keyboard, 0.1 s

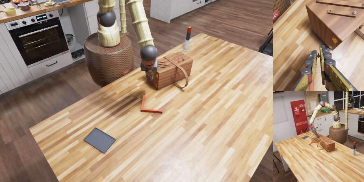R 67 679 887, 7 87 49, 99 0 -14, 6. Base. Camera 1587, -2 67 74, 100 2 0

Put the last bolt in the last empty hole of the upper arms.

> d7 r13 w15 k6 j1 x6
